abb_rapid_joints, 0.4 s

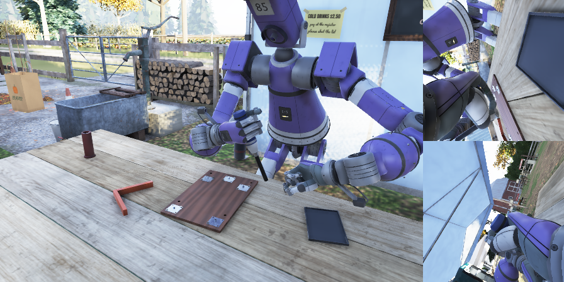R joints 65 5 -28 86 121 -53 24, 496 119 295, -55 72 41, 81 58 8, 0, tips 35 64 102, 20 37 68, 6 36 68, -10 33 62. L joints 67 60 -46 93 129 -74 -163, 473 174 74, 49 -72 -49, 85 51 10, 0, tips 18 -41 106, 19 -54 107, 7 -44 64, -10 -42 57. Torso joints 352. Base. Camera 1186 430 498, -77 -54 -35, -58 82 0
T_ROB_R: MoveAbsJ [64.6,4.6,-27.6,85.8,120.8,-52.9,24.2], vmax, fine, tool0;
T_ROB_R: g_MoveTo 0.0;
T_ROB_R: Set_thumb [34.9,63.9,102.3];
T_ROB_R: Set_index [20.1,37.4,68.3];
T_ROB_R: Set_middle [5.8,36.4,67.9];
T_ROB_R: Set_ring [-9.9,33.0,62.1];
T_ROB_L: MoveAbsJ [67.5,60.3,-45.7,93.5,128.9,-73.5,-162.8], vmax, fine, tool0;
T_ROB_L: g_MoveTo 0.0;
T_ROB_L: Set_thumb [18.3,-41.1,105.8];
T_ROB_L: Set_index [19.0,-53.6,107.2];
T_ROB_L: Set_middle [6.6,-44.4,64.3];
T_ROB_L: Set_ring [-10.0,-42.4,56.7];
Set_torso [352.2];
Set_base [0.0,0.0,0.0];

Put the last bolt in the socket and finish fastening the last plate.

T_ROB_R: MoveAbsJ [62.1,4.1,-29.1,89.0,119.1,-50.8,24.4], vmax, fine, tool0;
T_ROB_R: Set_thumb [34.3,65.4,101.2];
T_ROB_R: Set_index [21.7,44.5,57.3];
T_ROB_R: Set_middle [6.2,43.4,58.0];
T_ROB_R: Set_ring [-10.5,44.2,53.4];
T_ROB_L: MoveAbsJ [72.6,53.3,-47.8,86.2,128.1,-82.7,-166.2], vmax, fine, tool0;
T_ROB_L: Set_thumb [17.9,-43.7,104.0];
T_ROB_L: Set_index [19.9,-50.9,106.0];
T_ROB_L: Set_middle [6.6,-43.9,64.3];
T_ROB_L: Set_ring [-10.0,-41.7,57.2];
